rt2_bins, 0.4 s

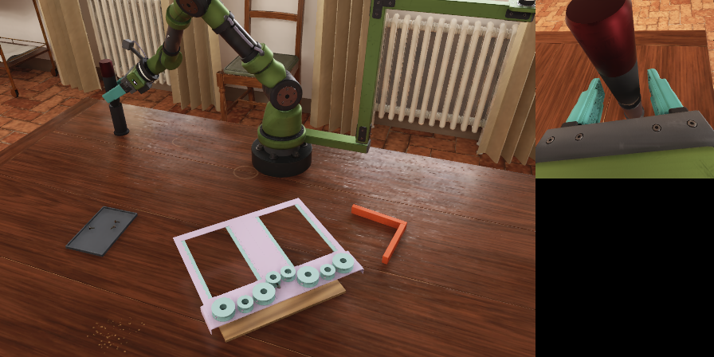R 16 -529 898, 24 -82 -51, -96 -28 0, 62. Camera 1028 359 1478, -76 -30 -58, -35 93 -1

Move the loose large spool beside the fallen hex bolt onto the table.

0 122 160 136 129 134 137 88
